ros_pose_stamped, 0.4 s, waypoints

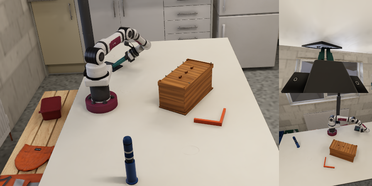R 16 459 19, -86 -10 -50, 12 -99 0, 6. Camera 363 -1603 975, -8 87 -49, 100 5 -8
pose: {position: {x: 0.0158, y: 0.4593, z: 0.0193}, orientation: {x: 0.865, y: 0.053, z: -0.499, w: 0.030}}
gripper: {position: 0.0060}

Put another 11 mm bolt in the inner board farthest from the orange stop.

pose: {position: {x: 0.1202, y: 0.3941, z: 0.0925}, orientation: {x: 0.934, y: -0.019, z: -0.348, w: -0.083}}
gripper: {position: 0.0000}
